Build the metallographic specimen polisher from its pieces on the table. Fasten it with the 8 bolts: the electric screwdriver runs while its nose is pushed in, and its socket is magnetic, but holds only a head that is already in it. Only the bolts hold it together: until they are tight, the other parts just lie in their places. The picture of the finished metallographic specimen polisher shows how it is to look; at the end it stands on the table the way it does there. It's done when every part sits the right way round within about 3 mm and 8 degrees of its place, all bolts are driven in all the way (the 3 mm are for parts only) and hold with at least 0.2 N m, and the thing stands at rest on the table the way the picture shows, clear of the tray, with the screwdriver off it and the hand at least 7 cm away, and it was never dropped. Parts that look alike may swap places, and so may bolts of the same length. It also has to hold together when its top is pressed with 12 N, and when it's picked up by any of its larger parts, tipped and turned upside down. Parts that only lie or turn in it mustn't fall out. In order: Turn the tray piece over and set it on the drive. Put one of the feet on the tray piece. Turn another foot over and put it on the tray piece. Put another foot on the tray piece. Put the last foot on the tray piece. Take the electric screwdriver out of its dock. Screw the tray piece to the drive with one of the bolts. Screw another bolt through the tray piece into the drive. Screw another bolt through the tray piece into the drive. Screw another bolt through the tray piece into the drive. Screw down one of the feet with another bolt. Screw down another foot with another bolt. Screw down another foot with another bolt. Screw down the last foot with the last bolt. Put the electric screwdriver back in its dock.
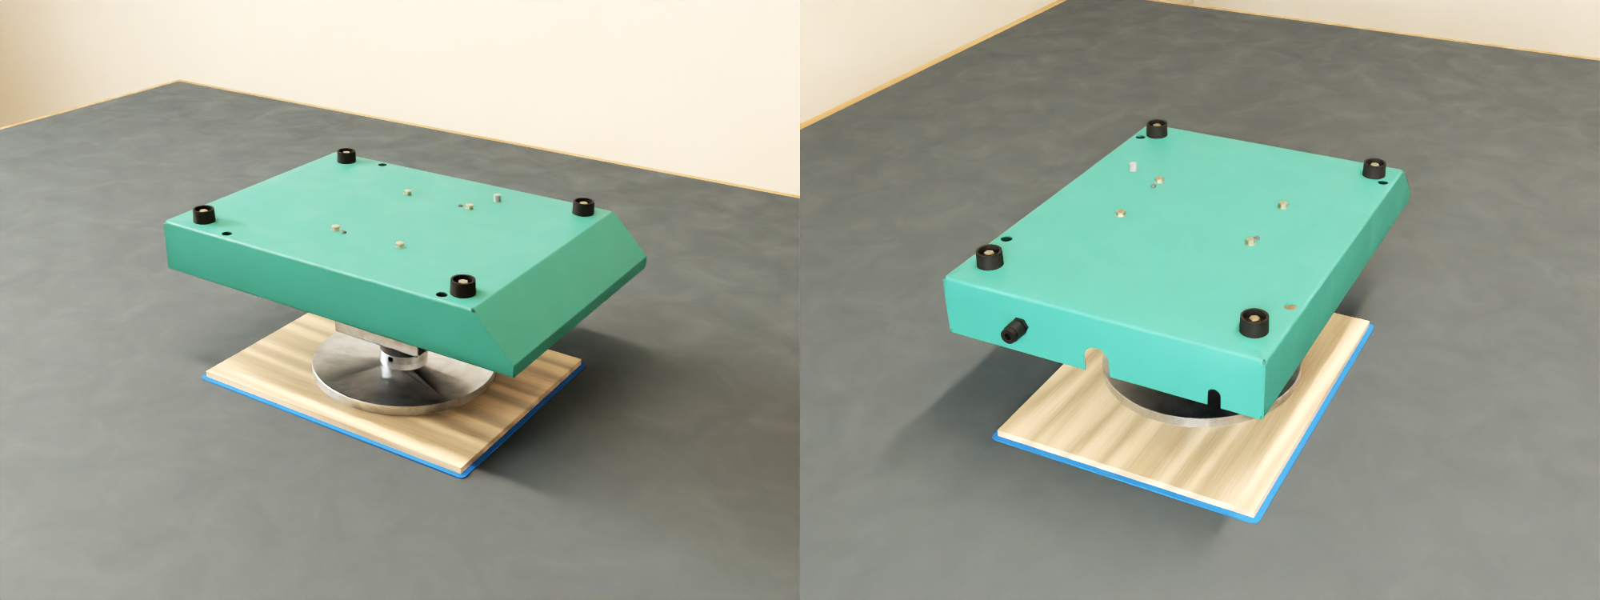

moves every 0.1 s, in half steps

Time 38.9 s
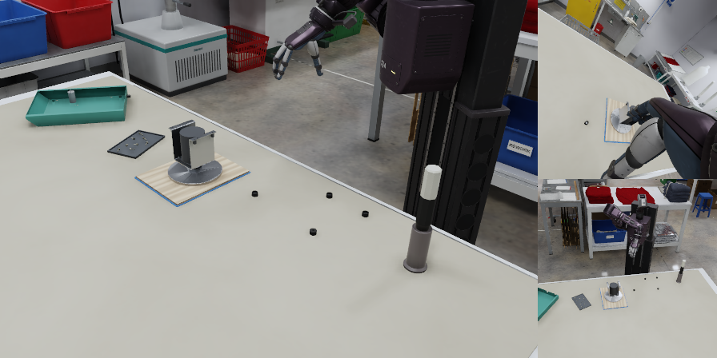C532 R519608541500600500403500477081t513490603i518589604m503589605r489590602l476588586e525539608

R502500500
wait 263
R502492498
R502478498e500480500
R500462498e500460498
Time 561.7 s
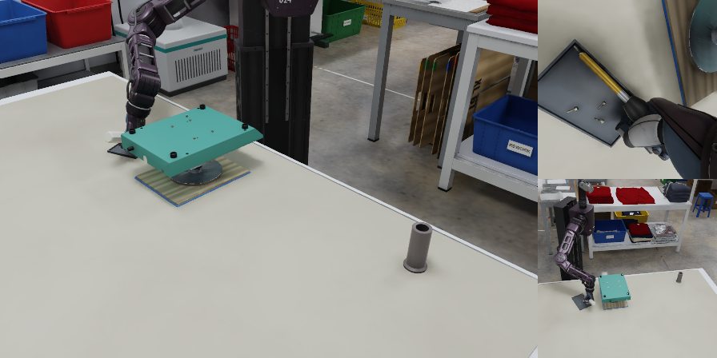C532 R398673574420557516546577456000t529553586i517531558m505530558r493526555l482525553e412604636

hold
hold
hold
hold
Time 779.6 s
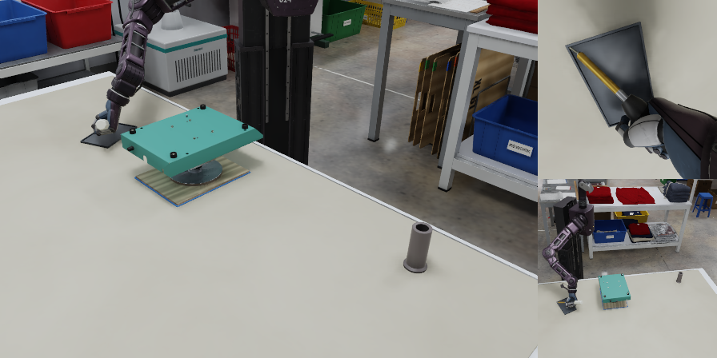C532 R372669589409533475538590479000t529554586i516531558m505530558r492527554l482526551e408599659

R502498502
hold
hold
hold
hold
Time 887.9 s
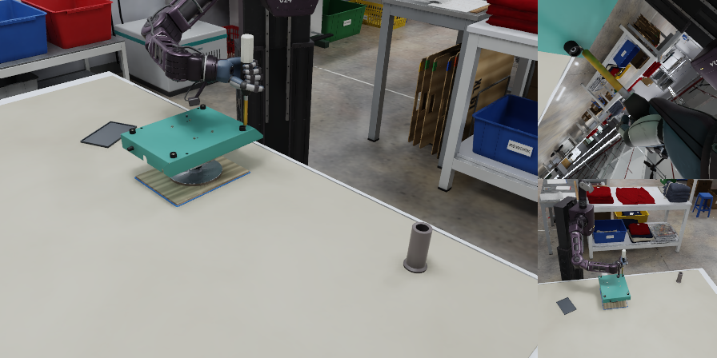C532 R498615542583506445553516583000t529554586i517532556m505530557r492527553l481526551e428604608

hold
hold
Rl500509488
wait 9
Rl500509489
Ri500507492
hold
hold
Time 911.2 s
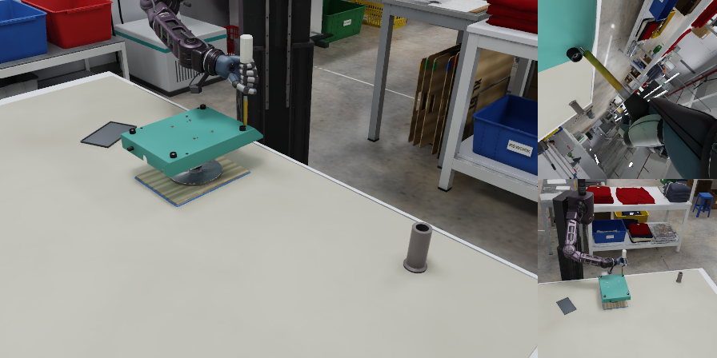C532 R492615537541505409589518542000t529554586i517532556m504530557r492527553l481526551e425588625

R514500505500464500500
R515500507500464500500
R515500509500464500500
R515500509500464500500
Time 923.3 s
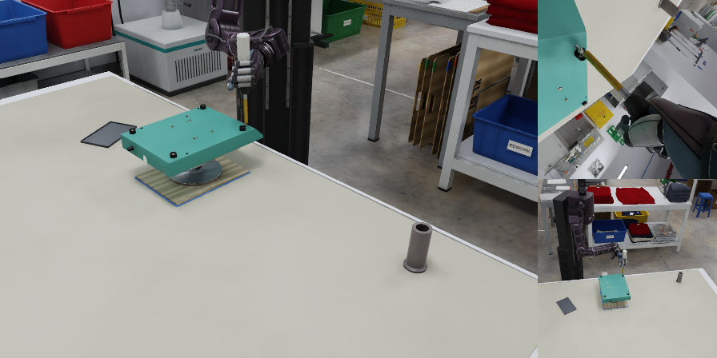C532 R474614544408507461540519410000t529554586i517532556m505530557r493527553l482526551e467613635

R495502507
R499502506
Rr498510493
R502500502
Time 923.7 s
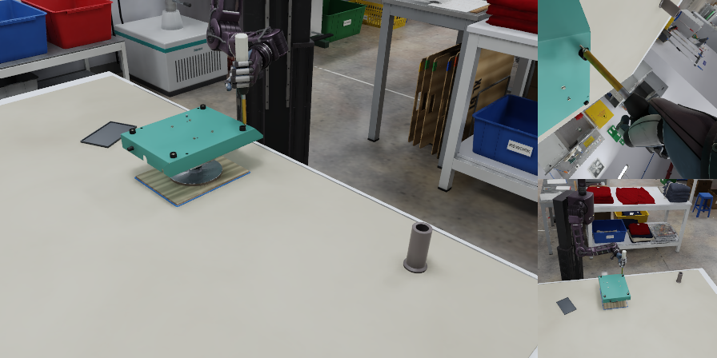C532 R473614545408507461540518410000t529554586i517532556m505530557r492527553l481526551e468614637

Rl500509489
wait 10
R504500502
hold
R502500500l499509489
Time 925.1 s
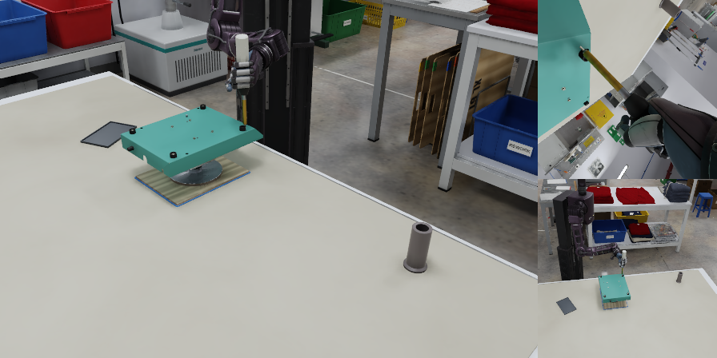C532 R474615545408507461540518410000t529554586i517532556m505530557r492527553l482526551e468614637

hold
R500500500
hold
R502500502
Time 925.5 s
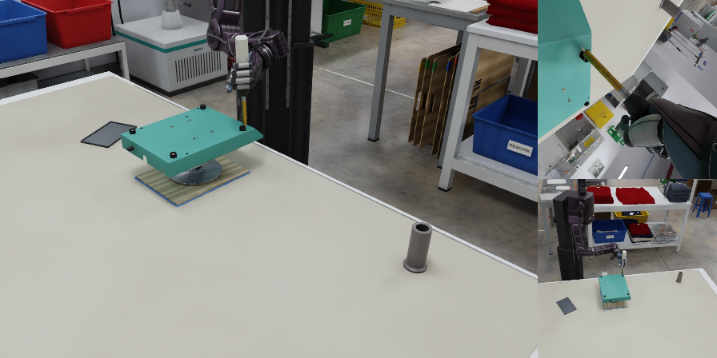C532 R473615544408507461540519410000t529554586i517532556m505530557r492527553l481526551e468614636

R504498502
R504500504
R502500504i500506491
R500502504
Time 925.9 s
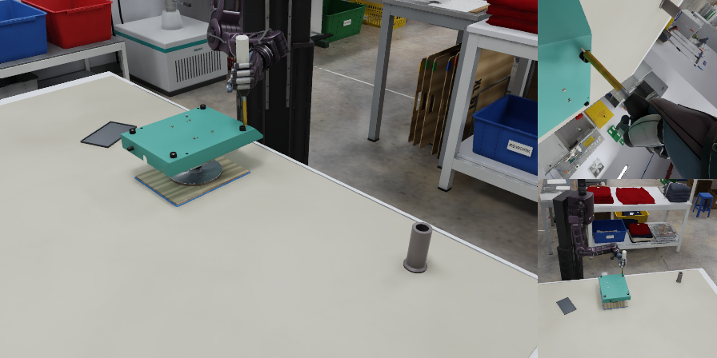C532 R474615545408507461540518410000t529554586i517532556m505530557r492527553l481526551e468614637

Rr499510492
R500500502
R500500500
hold
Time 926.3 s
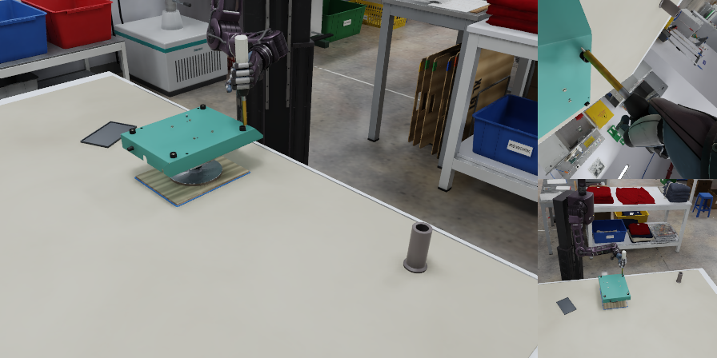C532 R473615545408507461540518410000t529554586i517532556m505530557r492527553l481526551e468614637

R502498498
R504498498
R506498501l500509488
hold
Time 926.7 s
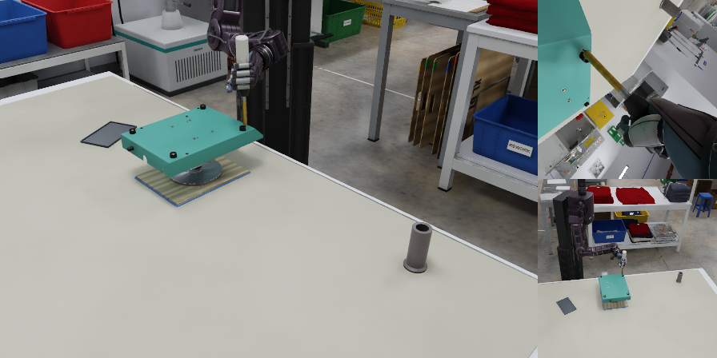C532 R474615544408507461540519410000t529554586i517532556m505530557r492527553l482526551e468614636

hold
R500500500500498498500
R500500500502494498500
R502498498500490500500
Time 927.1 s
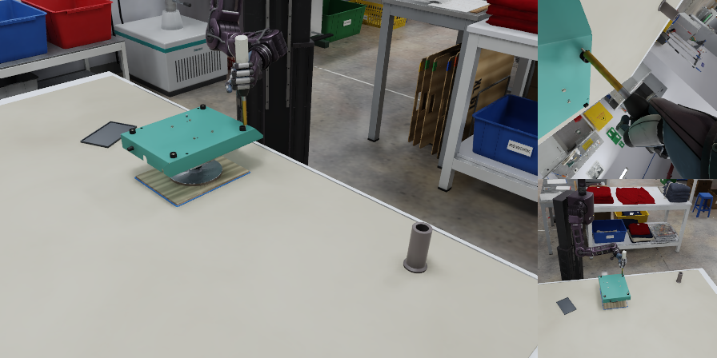C532 R473615544409508458542519411000t529554586i517532556m505530557r492527553l482526551e467614637

R504498498500488500500
R504498498500490500500
R504500498500490500500
R504500498500488500500r499511493
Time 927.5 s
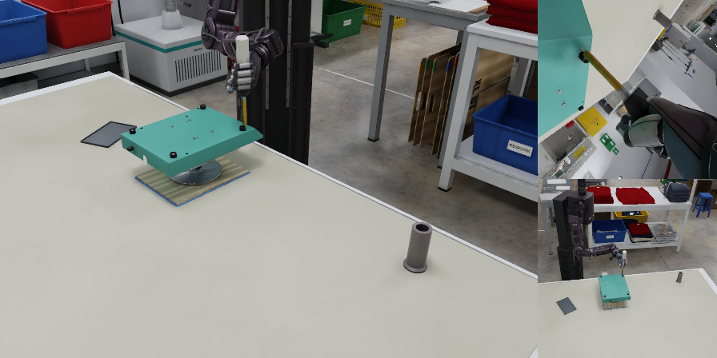C532 R474615543413507452548519414000t529554586i517532556m505530557r492527553l482526551e464613637

R504498498500488500500
R504500498500488500500l499509489
R504500498500488500500
R502498498500490500500
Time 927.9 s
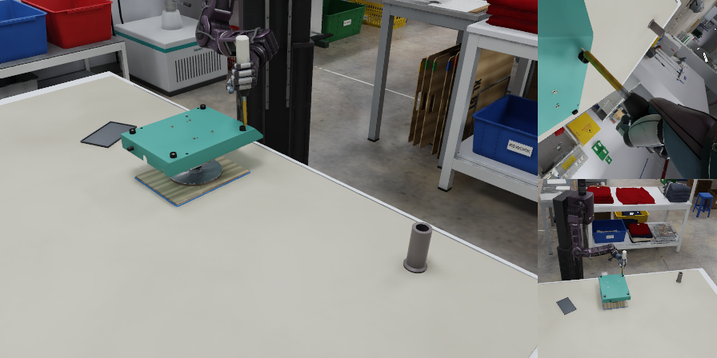C532 R475615542418507444557518420000t529554586i517532556m505530557r493527553l481526551e460613638

R502498500500494500500
Rr498510493
hold
Ri501506492
Re570520542
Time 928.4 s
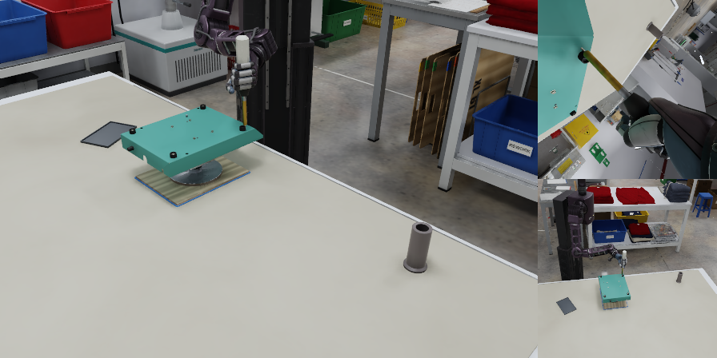C532 R475615542419507442558518421000t529554586i517532556m505530557r492527553l481526551e458612638

hold
R502498504m500510494
hold
hold
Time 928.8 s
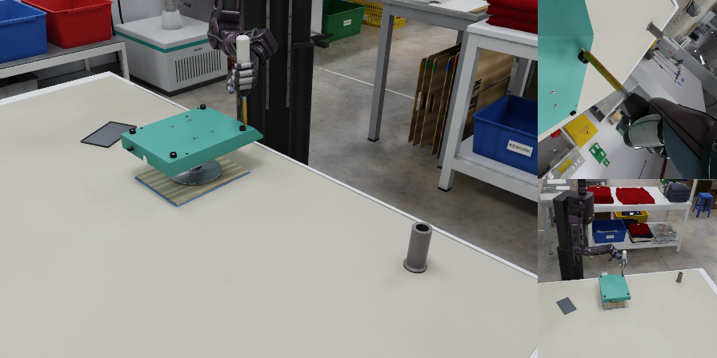C532 R475615542419507442558518421000t529554586i517532556m505531557r492527553l481526551e467615644

Ri500506492
hold
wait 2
Rm499509493l500509488
hold
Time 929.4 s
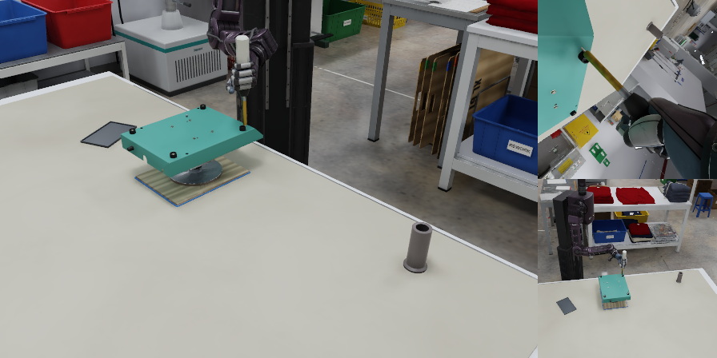C532 R475615542419507442558518421000t529554586i517532556m505531557r492527553l482526551e467615644

R502500500500494500500
R506500495502482500500
R509500493502470500500
R511500491500464500500
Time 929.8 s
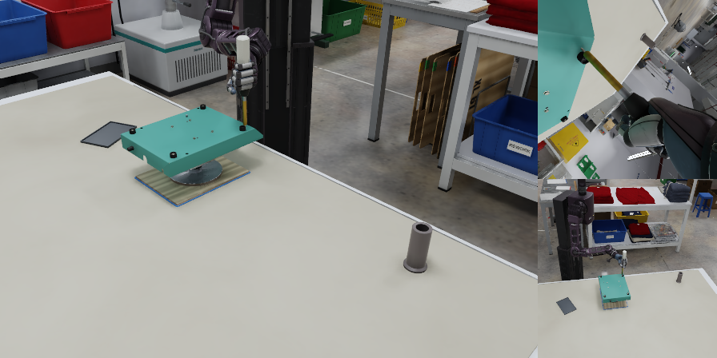C532 R476615540428508431569519430000t529554586i517532556m504530557r492527553l482526551e461614644

R511500493500462500500r499510492
R511500493500460500500
R513498493500460500500i500506491
R514500495500462500500m500510493
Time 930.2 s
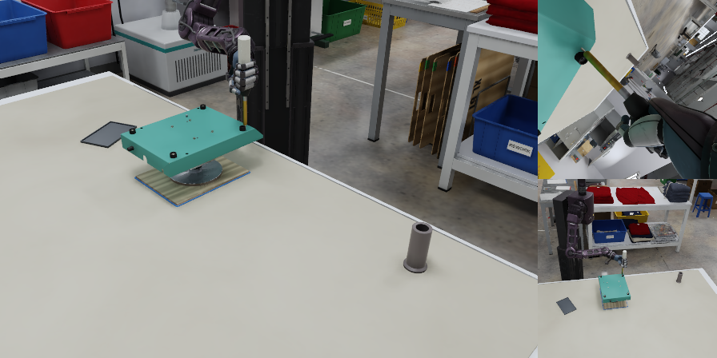C532 R479615538447507415584518449000t529554586i517532556m504530557r492527553l482526551e447609642

R514500495500462500500
R514500497500462500500
R514500497500462500500
R514500497502462500500
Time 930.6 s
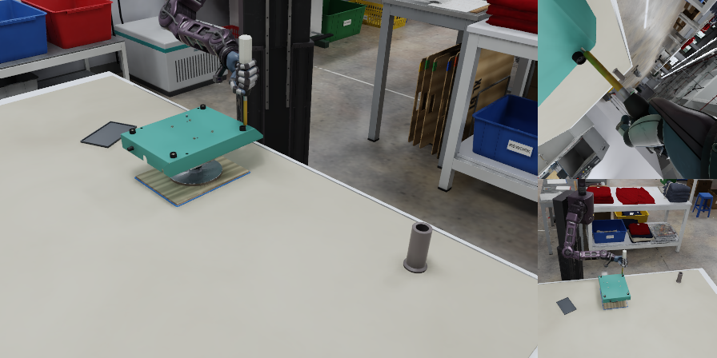C532 R483615536475507403596518477000t529554586i517532556m505530556r492527553l482526551e434601638

R514500497502462500500
R516500499500462500500
R516500501500462500500
R516500501500462500500r498511493
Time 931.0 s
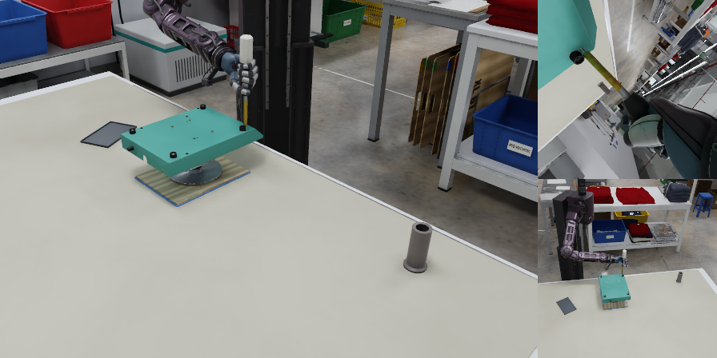C532 R486615536502506400598518504000t529554586i517532556m505530556r492527553l482526551e426592631

R514500501502462500500
R514500501502462500500m500510494
R514498503500462500500l499509489
R514498505500462500500
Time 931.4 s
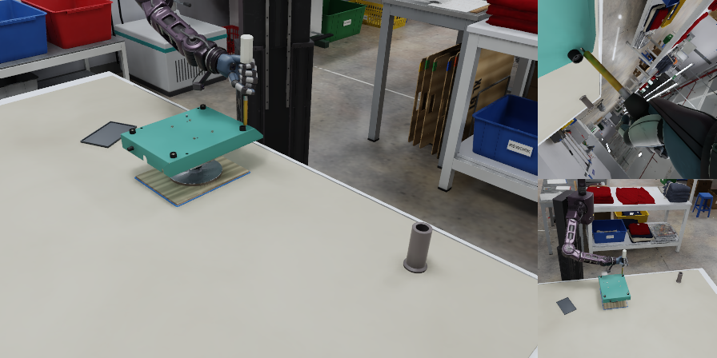C532 R490615536530506405593518531000t529554586i517532556m505530557r492527553l481526551e422584624

R514500505500464500500
R514500505500464500500
R515498507500462500500
R515500507500462500500
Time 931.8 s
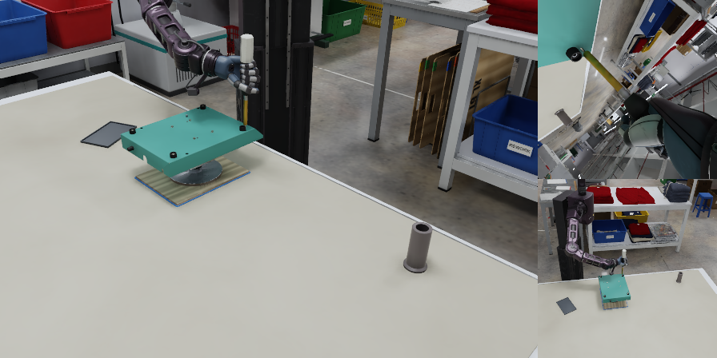C532 R494615538555506417582518555000t529554586i517532556m505531557r492527553l481526551e423580617

R515500507500464500500
R513498509500464502500i501506492
R513500509500462500500r499511493
R513500509500464500500l500509488
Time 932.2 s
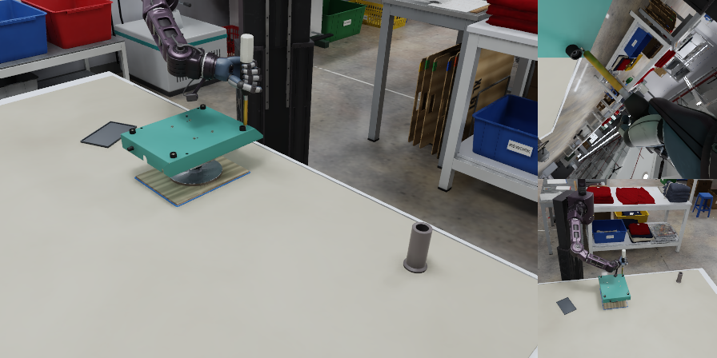C532 R496615540575506435564518575000t529554586i517532556m505531557r492527553l481526551e428579610

R511500509500468500500
R509500507500482500500
R506500503500494500500
Rm499509493r499510492
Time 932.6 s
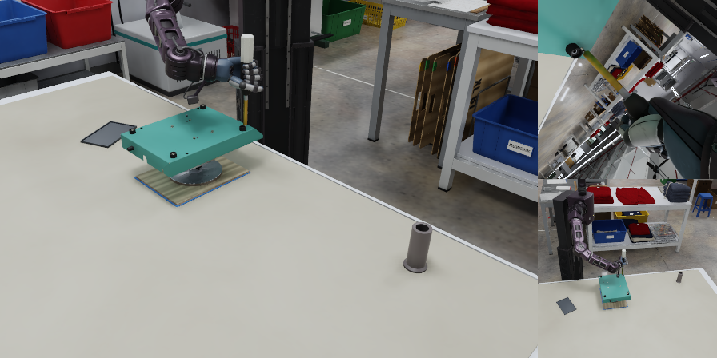C532 R498615541582507444554518582000t529554586i517532556m505531557r492527553l482526551e432579605

Ri500506492
Re505512506
hold
hold
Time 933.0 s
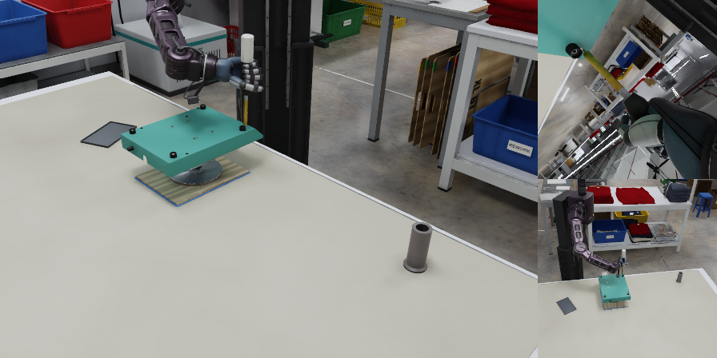C532 R498615541582507444554519582000t529554586i517532556m504530557r492527553l482526551e433580606

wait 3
R502498502
hold
R500496502
R500494502
R502492502
R502490502
R502488502
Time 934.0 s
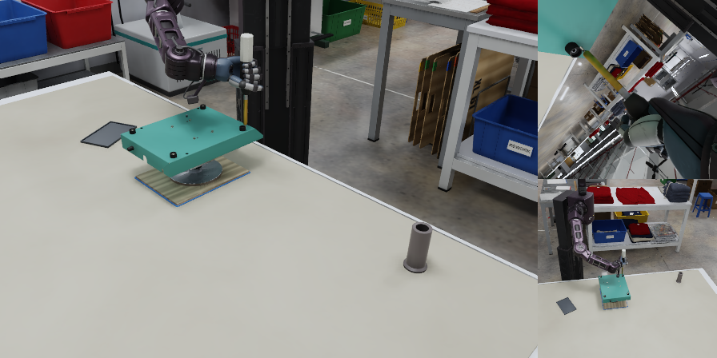C532 R497615541582506444555518582000t529554586i517532556m504530557r493527553l482526551e432580606

R502490502
hold
R500498500500500502500
hold
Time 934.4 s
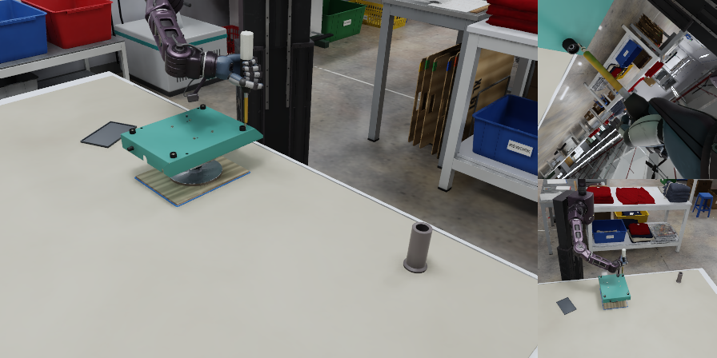C532 R498614541582506444555519582000t529554586i517532556m504530557r493527553l482526551e432580606

R502498504m500510494
hold
Ri500506491
Rr498511493
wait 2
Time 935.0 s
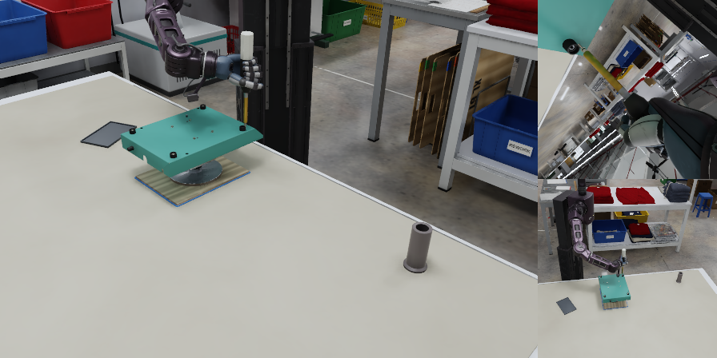C532 R498614541582506444555519582000t529554586i517532556m504530557r492527553l482526551e432580606

hold
hold
hold
hold
hold
Rm499509493
hold
hold
Rr499510492
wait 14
R498496496500514502500
R495496490500532502500
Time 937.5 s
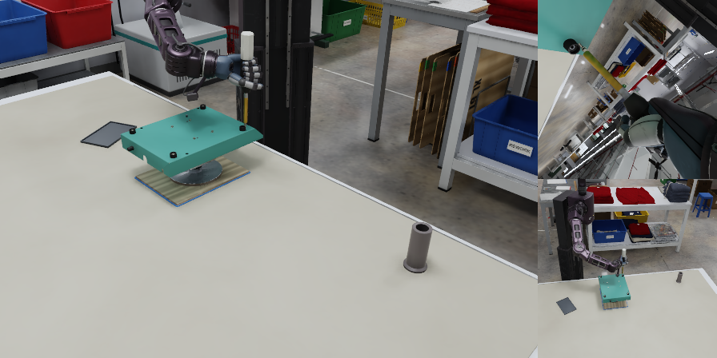C532 R497614541580506440558519580000t529554586i517532556m504530557r492527553l482526551e431580607

R491496489500544502500
R489496489500552500500r498511493
R485494487500556500500m500510494
R483494489500556500500
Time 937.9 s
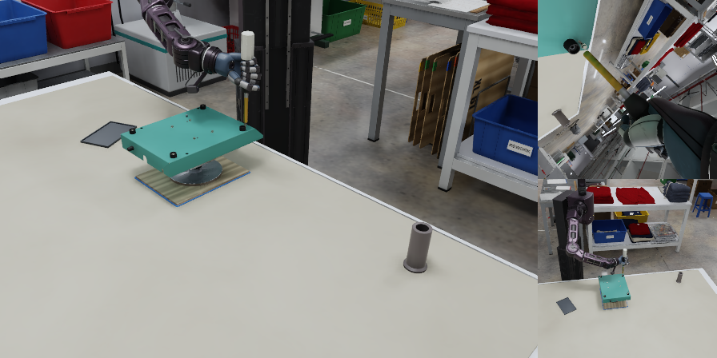C532 R493613536550507414585519550000t529554586i517532556m505530557r492527553l482526551e424580616

R483496491500556502500
R483498493500556502500
R484498497500554500500
R482498500500556500500
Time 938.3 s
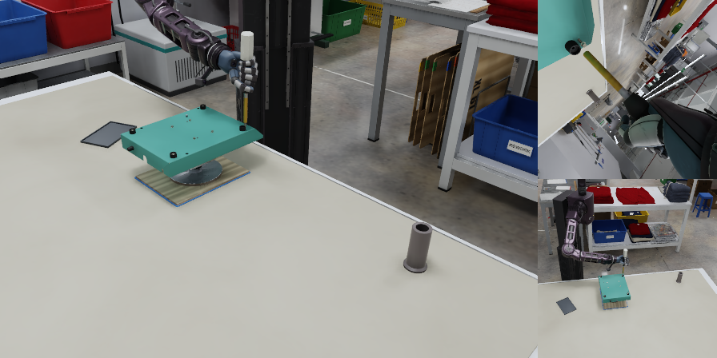C532 R489613534517507402597519518000t529554586i517532556m505531557r492527553l482526551e422584624

R482498502500556500500r499511493
R482496506500556500500
R483498508500556500500
R483498508500556502500
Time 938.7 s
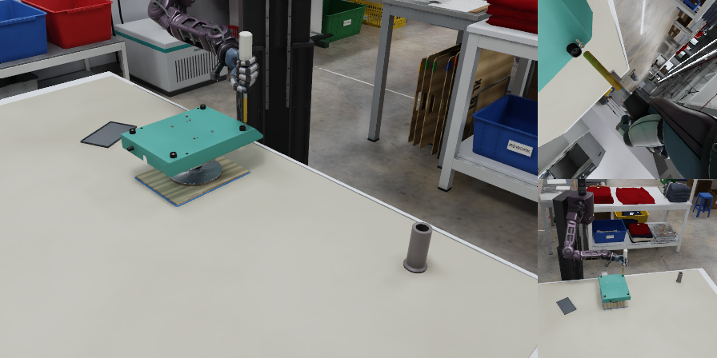C532 R482613535472508404595519474000t529554586i517532556m505531557r492527553l482526551e429595632

R485498509500558502500r499510492
R485498511500558500500m500509493
R485500513500556500500
R487500515500556500500
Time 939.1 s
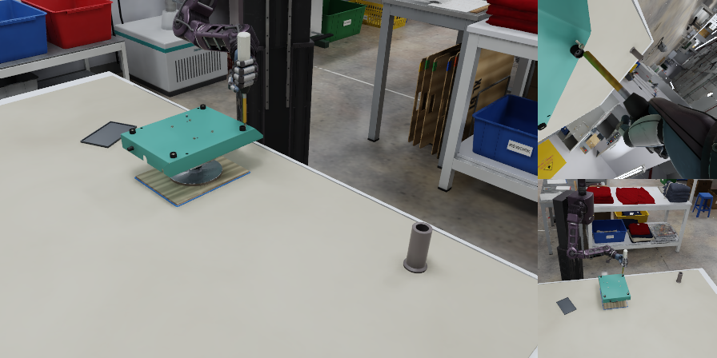C532 R477613538437508423577519439000t529554586i517532556m505530557r492527553l482526551e444606637

R489500517500556500500
R491500517500558500500
R493500517500552500500
R497498516500544500500m499510493
